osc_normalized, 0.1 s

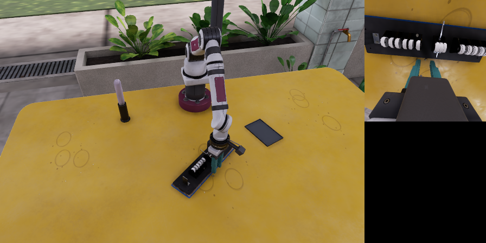R 451 -12 31, -1 0 -100, -65 76 1, 25. Camera 1053 -237 860, -73 11 -68, 18 98 -2

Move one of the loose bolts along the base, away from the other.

[-0.001, 0.003, 0.001, 0.000, 0.000, 0.000, 0.53]
